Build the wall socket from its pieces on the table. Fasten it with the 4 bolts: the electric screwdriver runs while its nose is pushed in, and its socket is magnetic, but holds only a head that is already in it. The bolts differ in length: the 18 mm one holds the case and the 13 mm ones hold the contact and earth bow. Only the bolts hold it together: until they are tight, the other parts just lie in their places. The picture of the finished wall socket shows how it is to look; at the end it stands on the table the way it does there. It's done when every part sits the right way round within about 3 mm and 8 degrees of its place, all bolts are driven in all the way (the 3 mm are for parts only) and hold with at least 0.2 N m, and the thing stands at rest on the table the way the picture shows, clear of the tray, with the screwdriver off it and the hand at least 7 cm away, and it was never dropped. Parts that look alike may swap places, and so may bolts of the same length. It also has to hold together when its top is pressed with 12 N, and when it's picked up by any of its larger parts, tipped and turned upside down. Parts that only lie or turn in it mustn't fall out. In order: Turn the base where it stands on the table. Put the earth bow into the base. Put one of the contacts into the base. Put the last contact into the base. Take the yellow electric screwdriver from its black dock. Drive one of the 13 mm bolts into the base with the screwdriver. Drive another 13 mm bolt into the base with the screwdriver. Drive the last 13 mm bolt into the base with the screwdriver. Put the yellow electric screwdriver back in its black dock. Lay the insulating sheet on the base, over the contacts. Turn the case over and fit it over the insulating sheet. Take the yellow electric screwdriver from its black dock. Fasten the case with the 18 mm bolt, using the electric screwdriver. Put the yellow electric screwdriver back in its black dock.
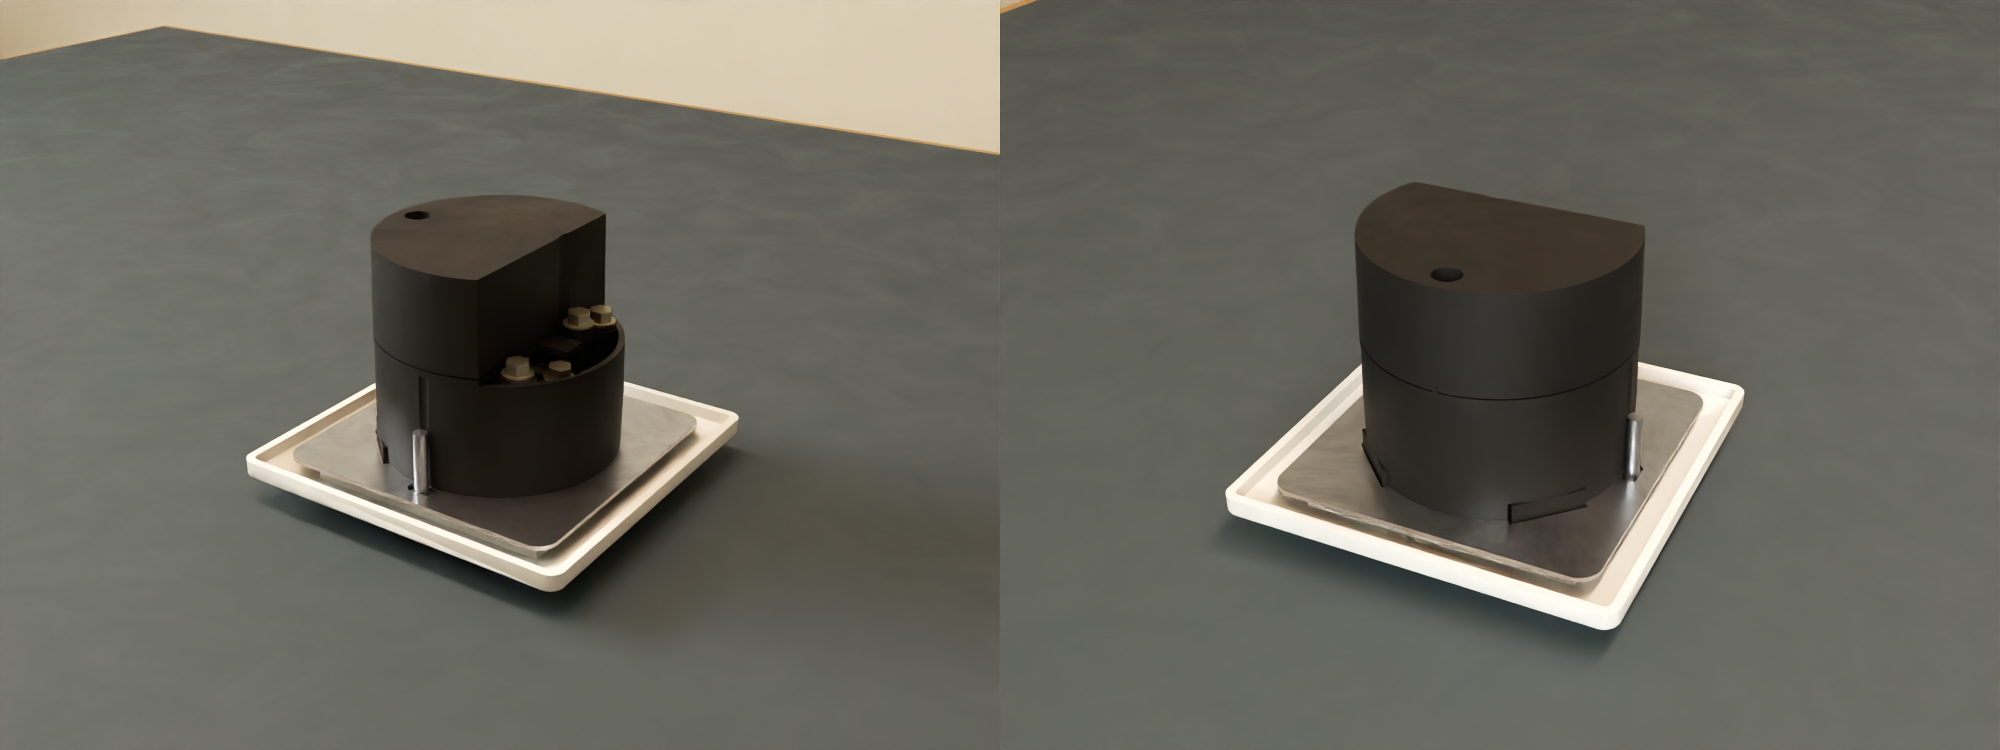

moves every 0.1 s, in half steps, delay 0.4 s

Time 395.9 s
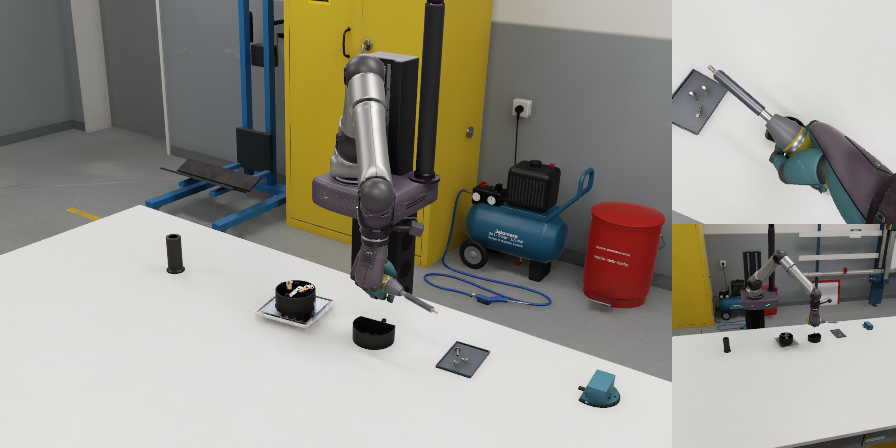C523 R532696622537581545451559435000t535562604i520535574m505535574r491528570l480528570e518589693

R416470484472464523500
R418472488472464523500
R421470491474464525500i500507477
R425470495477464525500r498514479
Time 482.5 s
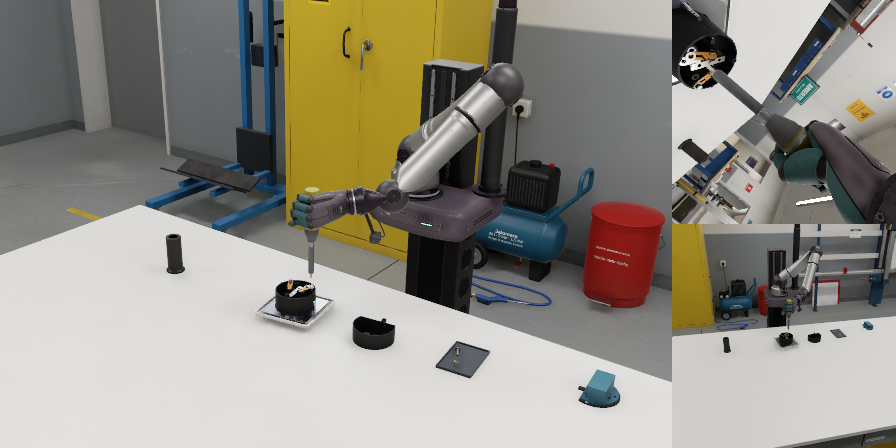C523 R476660653415506553448515416000t536564602i520534573m506533573r491528569l480528568e595591674

hold
hold
hold
Rm500511482
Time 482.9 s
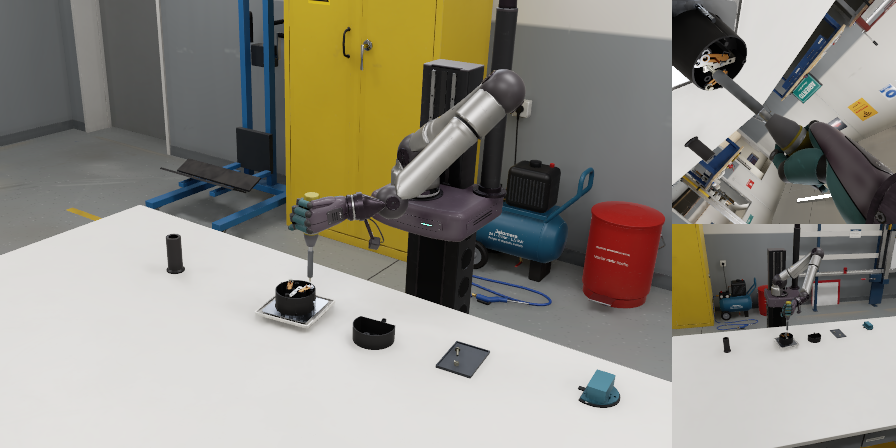C523 R476663655417505555446515417000t536564603i520534573m505533573r491528569l480528568e595594671

hold
hold
hold
hold
hold
hold
Rl499513478
Rt498510494
hold
Rl498513478
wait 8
Rr498514482
hold
hold
hold
hold
Rl498513479
Rr498514483
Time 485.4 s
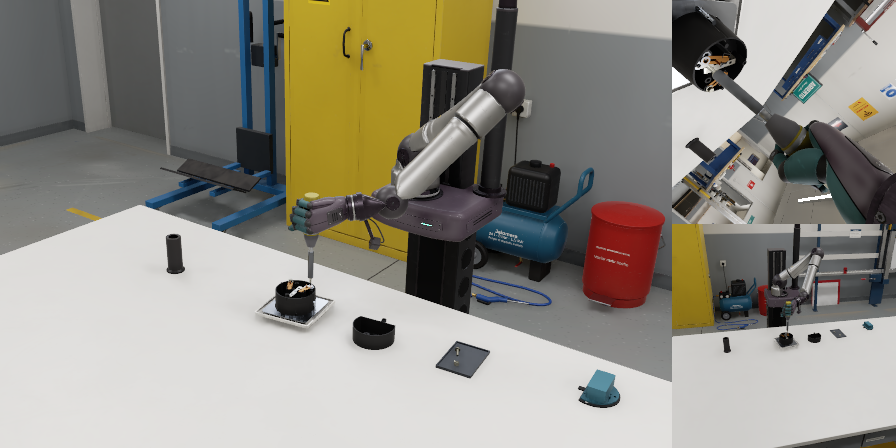C523 R476664655417506555446515417000t536563603i520534573m505533573r491528569l480528568e595594671

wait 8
Rr499514483
hold
Rl497513479
hold
hold
Rl498513479
hold
hold
hold
hold
hold
Rm500511483r498514483
hold
hold
hold
